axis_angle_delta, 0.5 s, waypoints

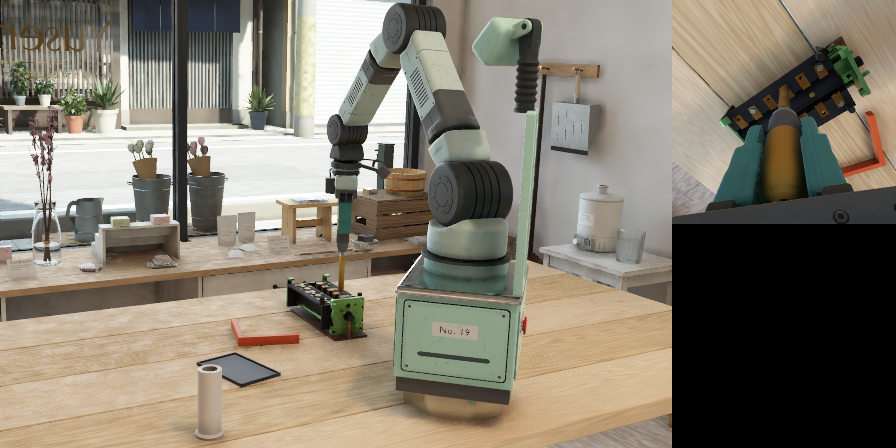R 318 -378 227, 0 0 -100, -30 95 0, 30. Camera -153 1513 623, 25 -95 -20, -97 -26 3

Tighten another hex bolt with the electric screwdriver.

position: 0.0 0.0 -0.4; rotation: -0.99 -0.07 -0.12 0.1; gripper: 2.0
